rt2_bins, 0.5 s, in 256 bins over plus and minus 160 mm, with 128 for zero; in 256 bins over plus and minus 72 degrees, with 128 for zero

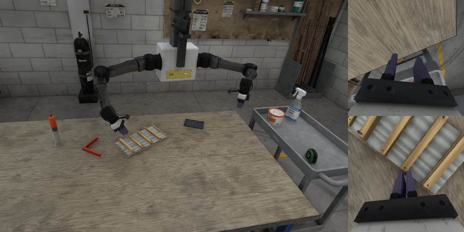R 475 -481 52, 19 55 -82, 96 -29 2, 6. L 465 371 169, 0 0 -100, -73 68 0, 39. Base. Camera 1700 -562 969, -80 27 -54, 28 96 6

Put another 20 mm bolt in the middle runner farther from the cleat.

0 132 138 124 128 128 129 255 128 128 128 128 128 128 149 128 128 128
